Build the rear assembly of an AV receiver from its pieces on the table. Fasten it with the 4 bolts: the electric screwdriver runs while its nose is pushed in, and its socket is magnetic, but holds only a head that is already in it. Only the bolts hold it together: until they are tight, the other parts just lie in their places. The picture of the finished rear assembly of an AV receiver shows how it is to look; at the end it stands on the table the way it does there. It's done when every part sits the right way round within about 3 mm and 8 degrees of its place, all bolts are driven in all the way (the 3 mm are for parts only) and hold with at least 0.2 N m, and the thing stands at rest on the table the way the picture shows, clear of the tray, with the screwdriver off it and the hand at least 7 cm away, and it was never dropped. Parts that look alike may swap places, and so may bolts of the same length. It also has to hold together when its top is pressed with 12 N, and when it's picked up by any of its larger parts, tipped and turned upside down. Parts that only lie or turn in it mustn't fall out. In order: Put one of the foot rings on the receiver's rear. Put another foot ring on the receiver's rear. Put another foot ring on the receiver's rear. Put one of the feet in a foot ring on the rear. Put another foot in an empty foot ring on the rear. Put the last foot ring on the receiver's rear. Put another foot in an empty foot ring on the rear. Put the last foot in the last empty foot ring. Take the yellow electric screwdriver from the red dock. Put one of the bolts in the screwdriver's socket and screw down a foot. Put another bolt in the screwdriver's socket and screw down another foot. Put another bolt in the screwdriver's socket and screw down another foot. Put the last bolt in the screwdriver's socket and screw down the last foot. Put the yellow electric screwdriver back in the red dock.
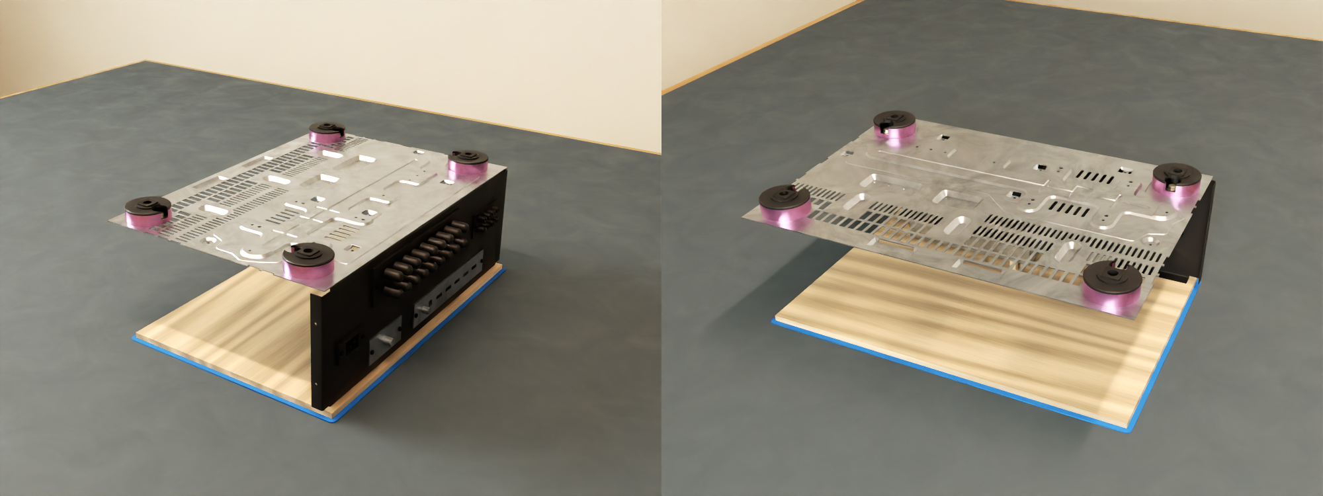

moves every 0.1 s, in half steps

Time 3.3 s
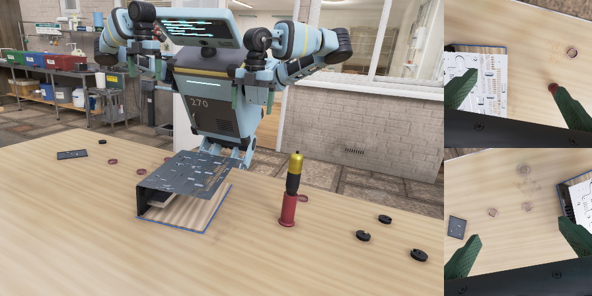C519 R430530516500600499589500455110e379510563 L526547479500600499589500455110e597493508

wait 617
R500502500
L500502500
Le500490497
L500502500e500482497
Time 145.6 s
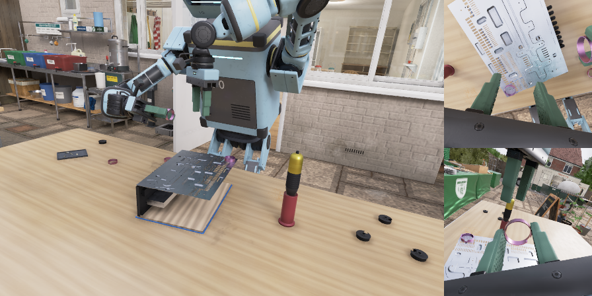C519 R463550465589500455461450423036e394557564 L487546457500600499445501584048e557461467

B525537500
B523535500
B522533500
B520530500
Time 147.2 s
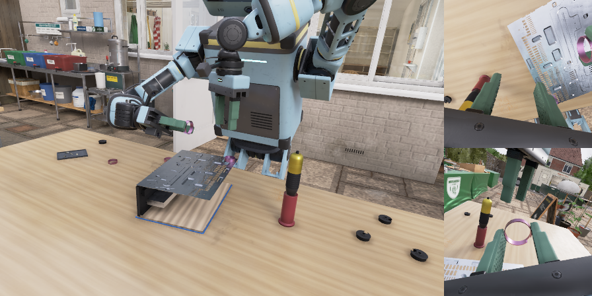C519 R480550434589500455461450423036e411557533 L504546426500600499445501584048e574461437

hold
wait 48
R493500504501500501500 L505492506e511502498
R484502506506500503500 L514478512e524504494
R479506506511500506500 L521462519e539504492
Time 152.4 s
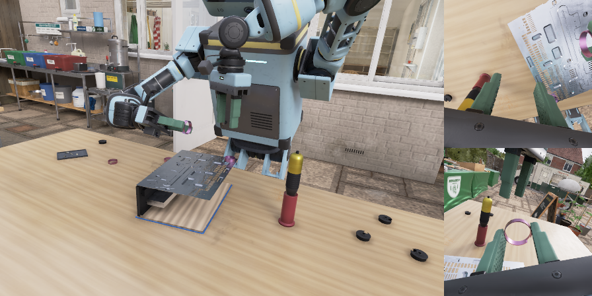C519 R479551434589501455461450422036e409556534 L504545427500600499445501584048e577461436

R479512503518500511500 L527450526e547506492
R482522498525502512500 L534444534e554512491
R486530491531504515500 L538438535501500499500e555510492
R492530486530504518500 L537438534
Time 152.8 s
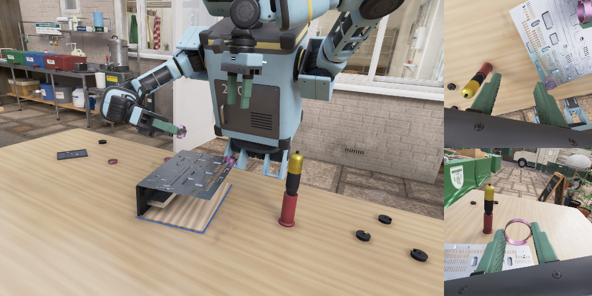C519 R474554435588515455464460416036e405548533 L511534433500600499445501584048e588463434

R498532483532506520500 L531446531e538502503
R505534482533506518500 L525460524
R509526481532508520500 L518470516
R514518479529510519500 L510478510
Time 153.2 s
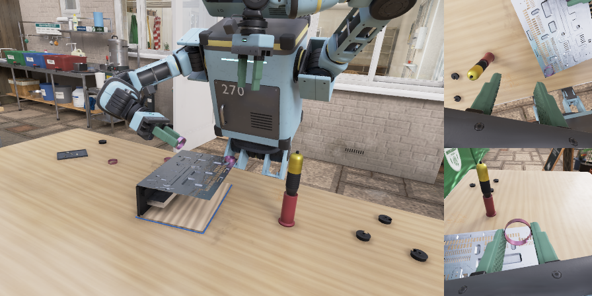C519 R475561430582540459464479409036e404539526 L518522439500600499445501584048e595462435

R516522482530510518500
R518520484532512520500
R519518482530512521500
R519518482529514519500
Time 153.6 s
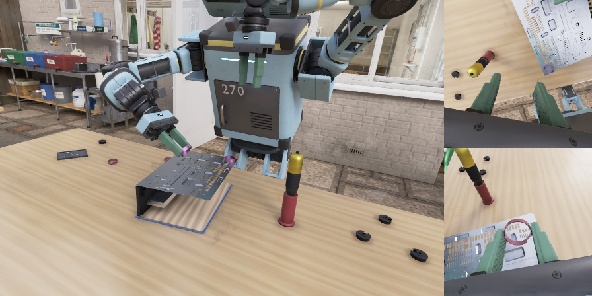C519 R479566426572560464458495409036e406529516 L518522440500600499445501584048e595462436

R519518485529514519500
R519516485528516521500
R520514484526516522500
R519514485525516521500
